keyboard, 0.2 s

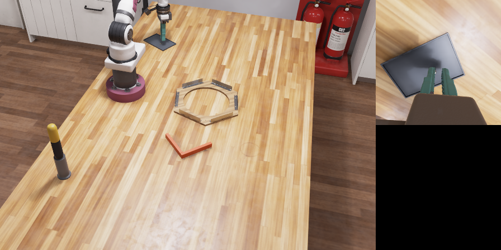R -104 1063 1867, -2 100 -2, 29 -1 -96, 11. Camera 1107, 1 66 75, 100 -2 0

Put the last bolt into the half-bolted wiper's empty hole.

> a2
